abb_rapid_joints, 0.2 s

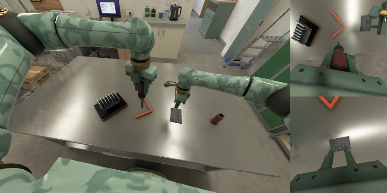R joints 88 24 -101 83 110 -89 -3, 514 -115 140, 0 0 -100, 100 0 0, 34. L joints 111 27 -98 106 134 -103 90, 430 81 317, 0 0 -100, -34 -94 -1, 37. Torso joints 354. Base. Head 10 50. Camera 137 13 626, 63 11 -77, 17 -98 0
T_ROB_R: MoveAbsJ [87.9,24.0,-100.8,83.0,110.4,-89.5,-2.9], vmax, fine, tool0;
T_ROB_R: g_MoveTo 33.6;
T_ROB_L: MoveAbsJ [110.9,26.6,-98.1,106.2,134.2,-102.9,90.2], vmax, fine, tool0;
T_ROB_L: g_MoveTo 37.1;
Set_torso [354.0];
Set_base [0.0,0.0,0.0];
Set_head [9.9,49.9];

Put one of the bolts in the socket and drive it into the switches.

T_ROB_R: MoveAbsJ [87.6,24.0,-100.9,82.9,110.0,-89.2,-3.0], vmax, fine, tool0;
T_ROB_L: MoveAbsJ [111.0,26.6,-98.1,106.2,134.4,-103.0,90.3], vmax, fine, tool0;
T_ROB_L: g_MoveTo 27.0;
